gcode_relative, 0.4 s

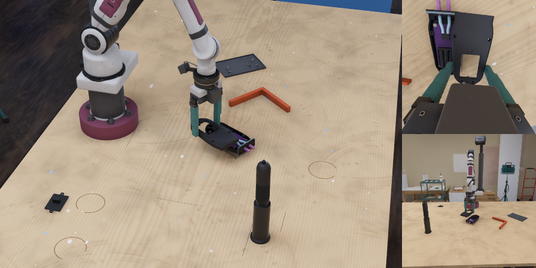R 303 -36 71, 0 -1 -100, -54 -84 1, 69. Camera 686 -1460 1160, -21 77 -60, 96 26 -1

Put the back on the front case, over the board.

G91 G1 X4.5 Y8.0 Z-3.8 A0.2 B0.2 C1.6 S58.6
